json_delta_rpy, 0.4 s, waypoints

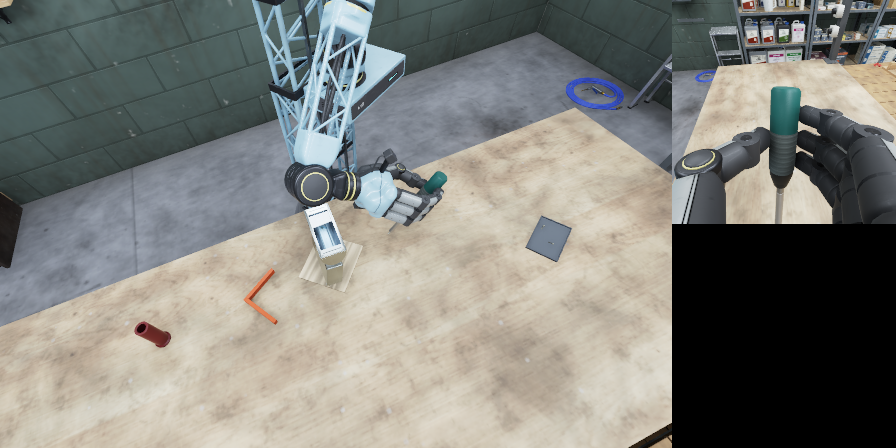R 580 -363 373, 56 70 -43, 77 -64 -5, 25, tips 0 -26 175, 30 23 178, 0 23 178, -30 23 178. Base. Camera 770 -830 970, -42 39 -82, 78 62 -10

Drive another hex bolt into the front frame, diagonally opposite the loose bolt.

{"arm": {"position": {"x": -140.1, "y": -75.7, "z": 37.9}, "rotation": {"roll": 9.7, "pitch": -9.4, "yaw": -21.1}, "grip": 0.07, "thumb": {"thumb_x": 0.0, "thumb_y": 23.8, "thumb_z": -9.9}, "index": {"index_x": 0.0, "index_y": -13.7, "index_z": -4.7}, "middle": {"middle_x": 0.0, "middle_y": -11.1, "middle_z": -3.9}, "ring": {"ring_x": 0.0, "ring_y": -12.4, "ring_z": -4.0}}}
